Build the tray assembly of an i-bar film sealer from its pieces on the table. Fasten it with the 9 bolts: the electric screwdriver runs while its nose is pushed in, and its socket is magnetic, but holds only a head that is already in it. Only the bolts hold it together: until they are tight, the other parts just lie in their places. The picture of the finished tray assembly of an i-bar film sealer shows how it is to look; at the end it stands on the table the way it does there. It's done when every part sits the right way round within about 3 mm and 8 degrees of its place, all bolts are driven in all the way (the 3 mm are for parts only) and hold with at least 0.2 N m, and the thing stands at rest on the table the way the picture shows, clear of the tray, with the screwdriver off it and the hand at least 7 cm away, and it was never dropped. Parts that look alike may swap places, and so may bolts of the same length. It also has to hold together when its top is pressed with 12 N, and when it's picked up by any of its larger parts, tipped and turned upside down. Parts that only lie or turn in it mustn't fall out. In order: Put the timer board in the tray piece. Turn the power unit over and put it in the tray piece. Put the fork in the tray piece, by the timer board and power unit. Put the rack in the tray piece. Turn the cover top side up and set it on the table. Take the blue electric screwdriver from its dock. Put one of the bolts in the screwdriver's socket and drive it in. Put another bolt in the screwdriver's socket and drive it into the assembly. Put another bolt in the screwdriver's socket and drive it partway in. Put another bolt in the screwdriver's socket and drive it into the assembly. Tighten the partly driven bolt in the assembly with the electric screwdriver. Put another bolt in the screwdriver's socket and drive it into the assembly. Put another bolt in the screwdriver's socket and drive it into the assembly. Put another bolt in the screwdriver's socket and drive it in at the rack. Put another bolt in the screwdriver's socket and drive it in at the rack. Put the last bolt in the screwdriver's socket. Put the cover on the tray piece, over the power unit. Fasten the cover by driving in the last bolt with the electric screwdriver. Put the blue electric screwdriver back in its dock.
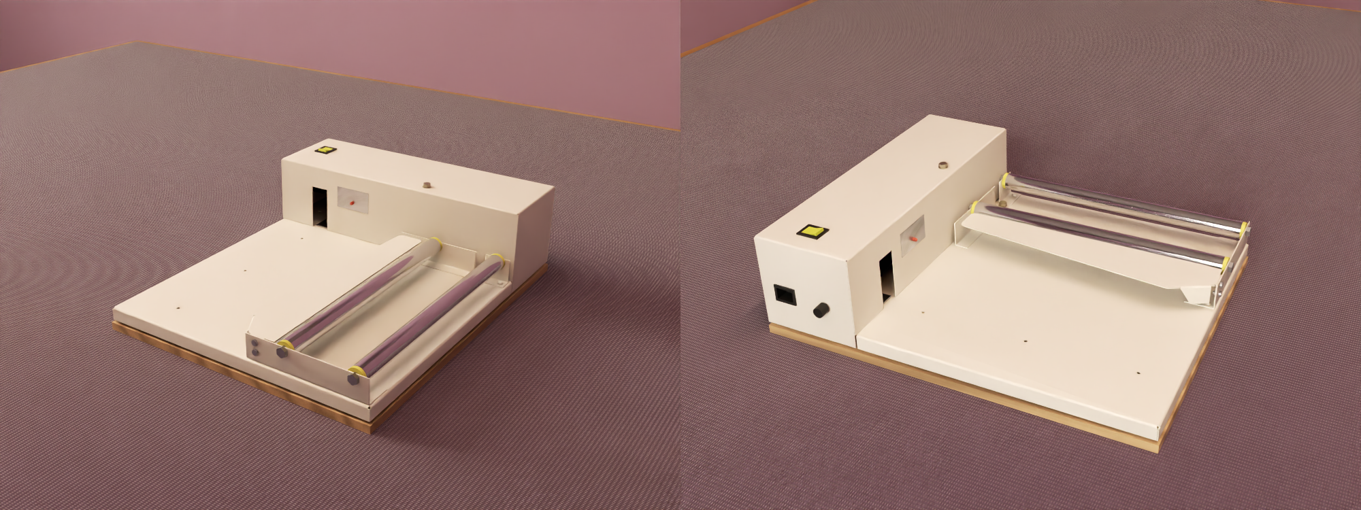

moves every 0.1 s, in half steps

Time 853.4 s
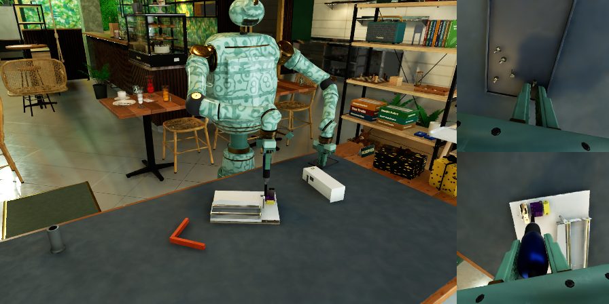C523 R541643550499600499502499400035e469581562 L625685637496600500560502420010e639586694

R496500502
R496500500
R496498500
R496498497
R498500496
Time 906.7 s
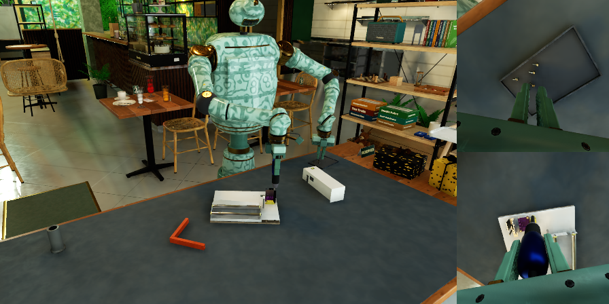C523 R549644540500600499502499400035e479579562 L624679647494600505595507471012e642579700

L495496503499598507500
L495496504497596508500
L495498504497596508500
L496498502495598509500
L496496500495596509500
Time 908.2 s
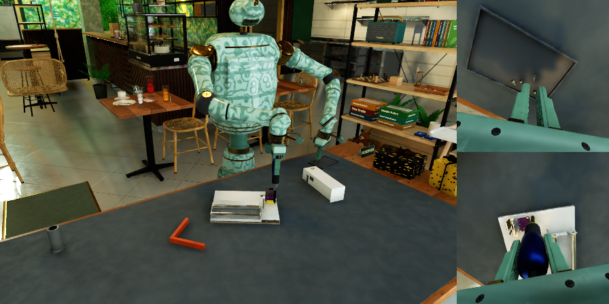C523 R549644540500600499502499400035e479579562 L622680647490599510441502420012e643579696

hold
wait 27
L500500500499498498503
L504506498497492495500
L505508496494488492500e499500498
L505510496493488490497
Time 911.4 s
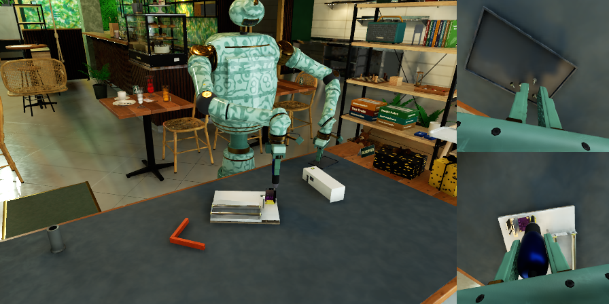C523 R549644540500600499502499400035e479579562 L623682646494600507446502416015e643579697

L506510495493488490500
L507510497493486490500
L507508497493486490500
L504508498
L499510498499498498500
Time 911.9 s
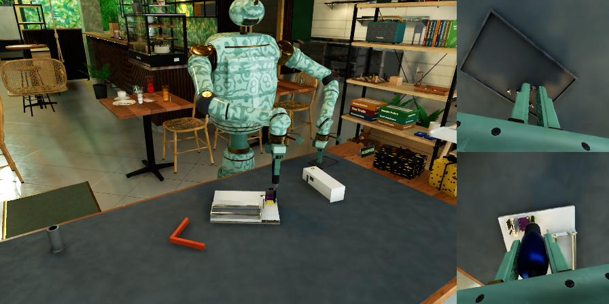C523 R549644540500600499502499400035e479579562 L625684645501600502454502411012e642581697

L500510500500500500503
L501506502
L501502502500500500497
hold
hold
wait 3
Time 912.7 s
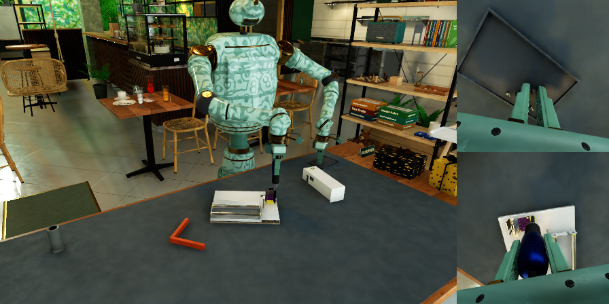C523 R549644540500600499502499400035e479579562 L625686645501600502454502411012e641581697

L498500501500500500503
hold
L500500500500500500497
L500498500
hold
hold
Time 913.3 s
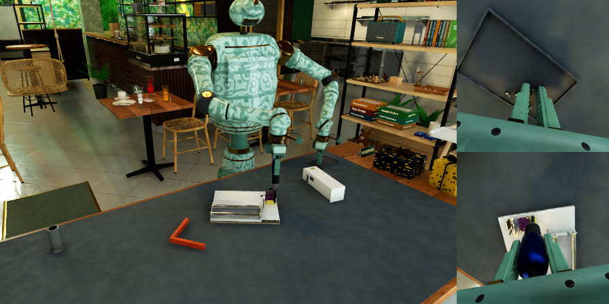C523 R549644540500600499502499400035e479579562 L625686645501600502454502411012e641581696

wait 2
L500500500499500498503
L498500501
L498500501500500500497
hold
L500498500500500500497
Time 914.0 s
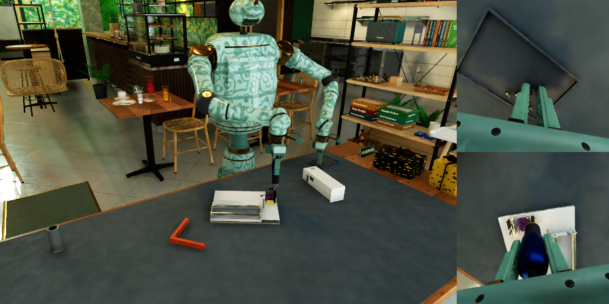C523 R549644540500600499502499400035e479579562 L625686645501600502454502411012e641582696

hold
L500498500500500500497
L498500501
hold
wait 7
L500498500
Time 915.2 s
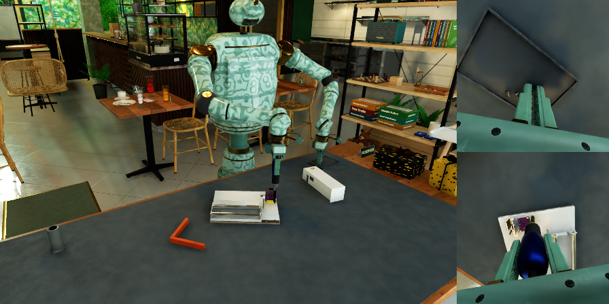C523 R549644540500600499502499400035e479579562 L625686645501600502454502411006e641582696

L500494500
L500492500
L501492497
L504494494
L503500492
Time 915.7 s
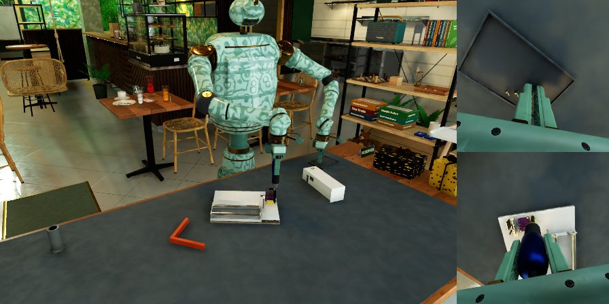C523 R549644540500600499502499400035e479579562 L625684644501600502454502411006e642581696

L502506495
L499506498
L501504502500500500505
hold
hold
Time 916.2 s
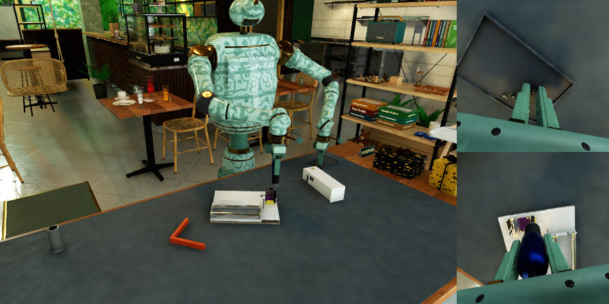C523 R549644540500600499502499400035e479579562 L626686644501600502454502411011e641582695

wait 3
L500498500
L500496500
L498492501
L497484504
L495480504501498502500
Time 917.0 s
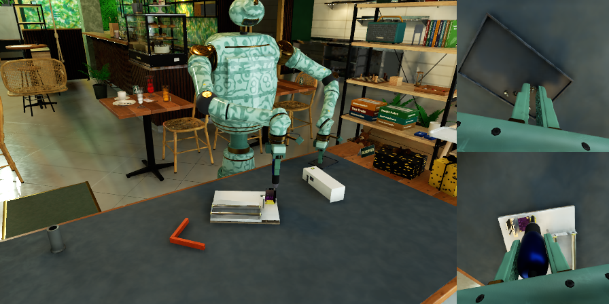C523 R549644540500600499502499400035e479579562 L625683644501600502454502411011e642581696

L491478504
L490482503502496504500
L488488503502496504500
L491494504
L494498505501498502500
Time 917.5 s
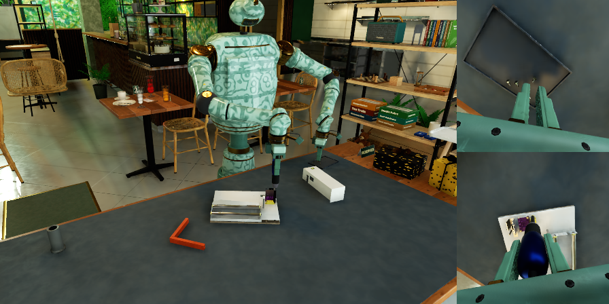C523 R549644540500600499502499400035e479579562 L623680645498600503457502410011e643579697

L497502504
hold
hold
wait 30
L500500500500502500497
L500504500500506500509
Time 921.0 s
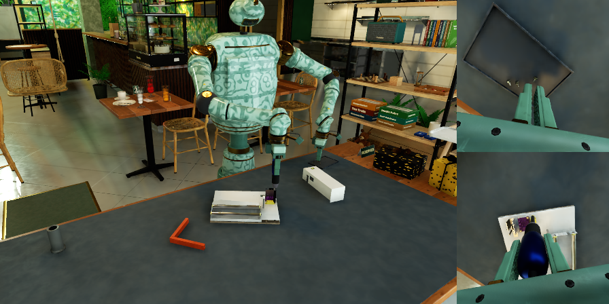C523 R549644540500600499502499400035e479579562 L623681645498600503457502410006e642579697

L500508500500510500500
L499510503500510500500
L499510503500510500500
L498510501500512500500
L500510500500510500500
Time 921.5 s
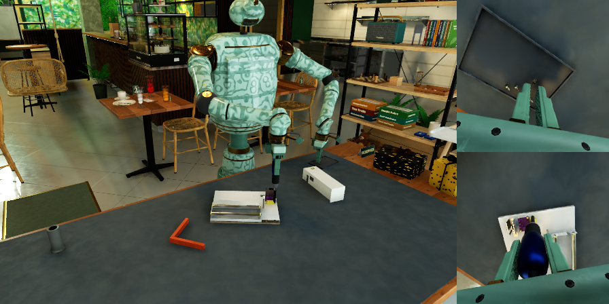C523 R549644540500600499502499400035e479579562 L623683645498600504448502414010e642580696

L500510500
L499508503
L499508503
hold
L500502500
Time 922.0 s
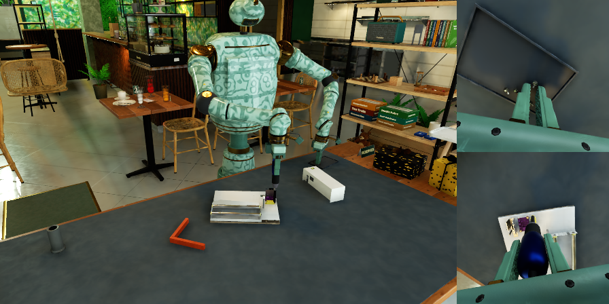C523 R549644540500600499502499400035e479579562 L623686645498600504446502416010e641582695

hold
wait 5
L498502501
L498502501499500498497
L500502500499500498509
hold
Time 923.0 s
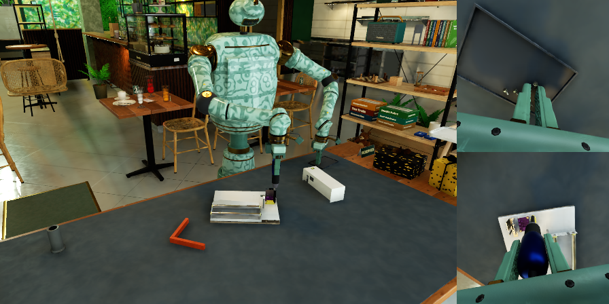C523 R549644540500600499502499400035e479579562 L623686645499600503447502415009e641582695

L500500500500500500497
hold
hold
hold
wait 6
L500496500
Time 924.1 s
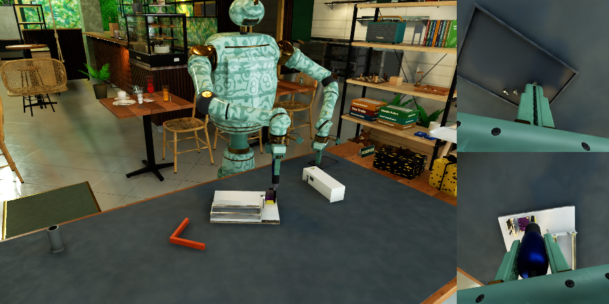C523 R549644540500600499502499400035e479579562 L623686645499600504447502415002e641582695

L500492500
L498482501
L498474501
L500472500
L500478500
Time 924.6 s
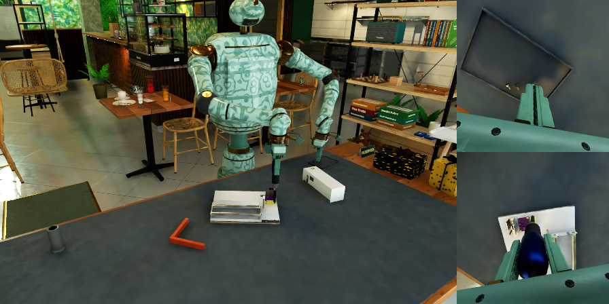C523 R549644540500600499502499400035e479579562 L623681645499600503447502416002e642580697

L500486500
hold
hold
hold
hold
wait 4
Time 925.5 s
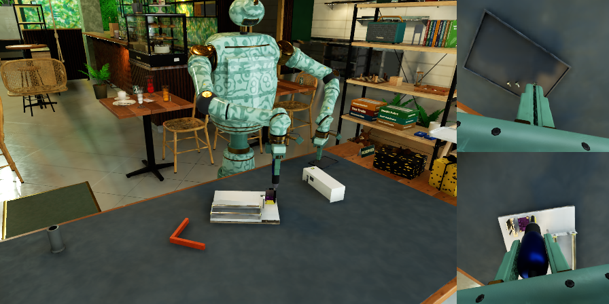C523 R549644540500600499502499400035e479579562 L623680645499600504447502415002e643579697

L498500501500498500500
R499490503 L495498498499490503500
R501482506499498498500 L490496494498480505500
R501472517502494495500 L482494486497462508500
R502464532505488493500 L473492480498444510500
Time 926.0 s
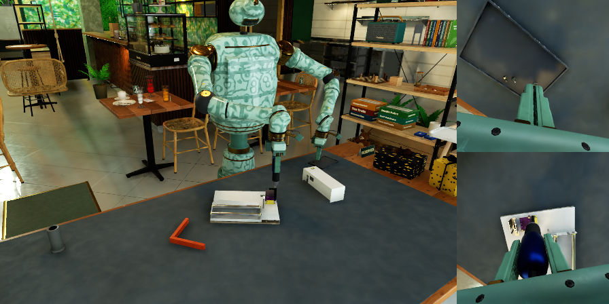C523 R549641541502600499504499400035e478578562 L621679643495600502461500408002e642579697

R507458552507480488500 L467490473498428514500
R511454570508472485500 L464490471500420518500
R514454589507468483500 L460488468501414521500
R513456596507464481500 L460488468505414524500
R509456598505464482500 L458488469508414525500e498506492
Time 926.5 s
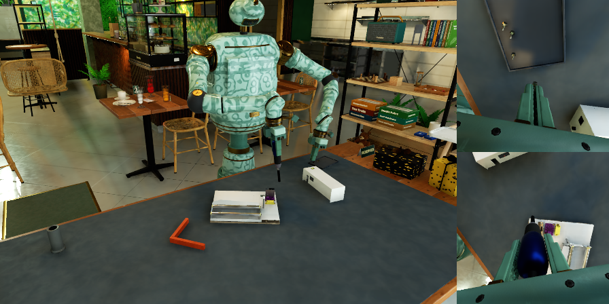C523 R552630561515599507529502404035e470578561 L611677636479598494533501406002e641582697

R509454598503464483500 L457486465508414527500
R511454597501462484500 L459486466512416530500
R513456596500462487500 L462488467515416531500
R512464590497466490500 L463488469517418532500
R510474577496472491500 L461488470521420534500
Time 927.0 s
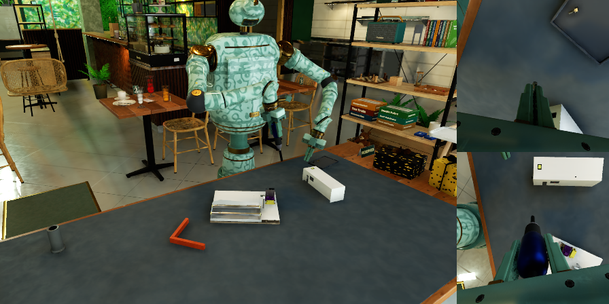C523 R554619586524596513558496419035e470577560 L600674627463591482586526457003e640585695

R511488559497478495500 L461488470524420535500
R509502542498486496500 L460488468524422537500
R509508524499492498500 L463486469528424540500
R505510511 L463486469531426541500
L460486468532428540500
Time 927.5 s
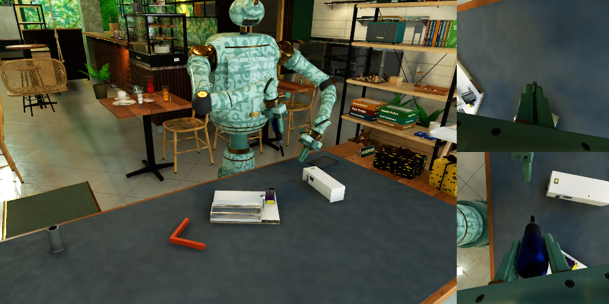C523 R556619595525596514567493427035e475579562 L589670619449582473576558531003e637588693

L460486468534430544500
R500498500 L460486468537432544500
L463486469539432545500
L461484470541434549500
L461484470541440549500
